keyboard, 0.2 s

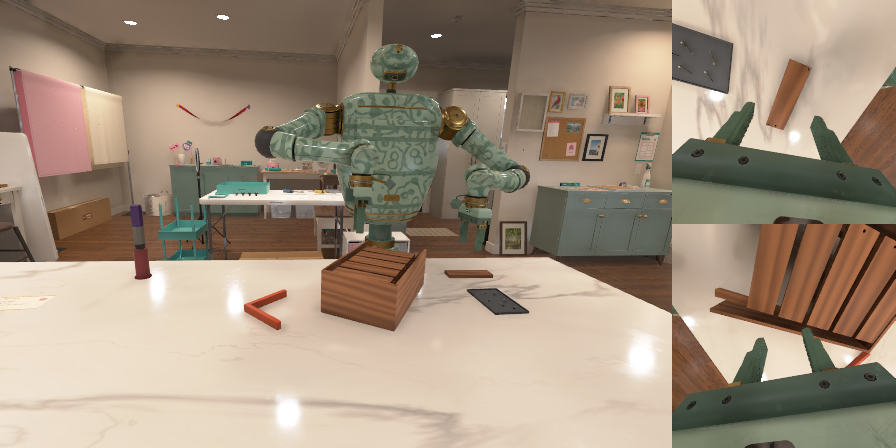R 72 233 967, -2 100 -7, 8 -7 -99, 48. L 446 298 1061, -1 100 1, -20 -1 98, 76. Base. Camera 417, 1 23 97, 100 -2 0

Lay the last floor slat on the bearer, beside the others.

R> a20 r3 i2 q6 l1 L> d1 f13 w6 e5
